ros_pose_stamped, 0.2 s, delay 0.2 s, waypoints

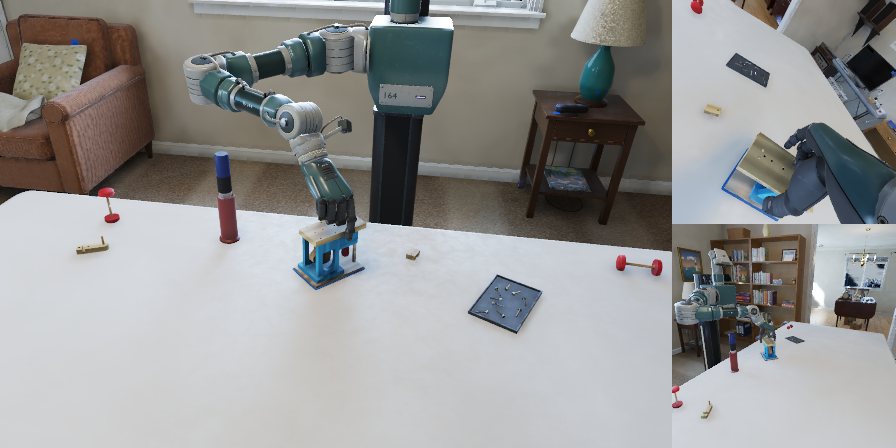R 515 -98 104, 0 0 -100, 70 71 0, 51, tips 15 1 124, 15 92 125, 6 44 74, -10 40 66, -21 39 60. Base. Camera 1439 38 662, -85 -12 -51, -15 99 1
pose: {position: {x: 0.5147, y: -0.0978, z: 0.1038}, orientation: {x: 0.378, y: 0.926, z: -0.002, w: 0.001}}
gripper: {position: 0.0514}
thumb: {thumb_x: 0.0153, thumb_y: 0.0015, thumb_z: 0.1243}
index: {index_x: 0.0150, index_y: 0.0918, index_z: 0.1255}
middle: {middle_x: 0.0062, middle_y: 0.0439, middle_z: 0.0745}
ring: {ring_x: -0.0097, ring_y: 0.0402, ring_z: 0.0658}
little: {little_x: -0.0210, little_y: 0.0390, little_z: 0.0598}
base: {forward: 0.0000, left: 0.0000, turn_left: 0.000}

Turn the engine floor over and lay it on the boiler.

pose: {position: {x: 0.5150, y: -0.0982, z: 0.1036}, orientation: {x: 0.378, y: 0.926, z: 0.002, w: -0.002}}
gripper: {position: 0.0321}
thumb: {thumb_x: 0.0153, thumb_y: 0.0160, thumb_z: 0.1244}
index: {index_x: 0.0150, index_y: 0.0784, index_z: 0.1256}
middle: {middle_x: 0.0062, middle_y: 0.0439, middle_z: 0.0720}
ring: {ring_x: -0.0097, ring_y: 0.0402, ring_z: 0.0638}
little: {little_x: -0.0210, little_y: 0.0390, little_z: 0.0573}
base: {forward: 0.0000, left: -0.0004, turn_left: 0.000}
